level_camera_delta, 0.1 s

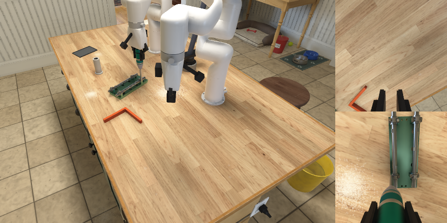R -148 572 1115, 0 100 0, -76 1 64, 37. L 15 502 670, -1 100 0, -9 0 -100, 15. Camera 771, 0 66 76, 100 0 0

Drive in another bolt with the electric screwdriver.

R501506502501500499463 L500500500
